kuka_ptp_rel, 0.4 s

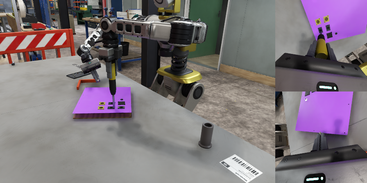R joints 77 61 -100 99 -52 54 -58, 403 -171 70, -10 70 -71, 94 -16 -29, 2. L joints 97 35 -90 97 -84 93 3, 453 128 197, 0 0 -100, -87 -50 0, 30. Torso joints 366. Base. Camera 836 921 485, -50 -77 -39, -84 55 0

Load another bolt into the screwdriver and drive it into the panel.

R: PTP_REL {A1 -10.23, A2 -11.03, A3 8.03, A4 -5.26, A5 9.43, A6 -6.91, A7 -11.44}
R: GRIP(0.3)
L: PTP_REL {A1 -0.17, A2 0.04, A3 -0.09, A4 0.08, A5 -0.17, A6 -0.18, A7 0.02}
L: GRIP(20.5)
SET_torso({t1 1.0})
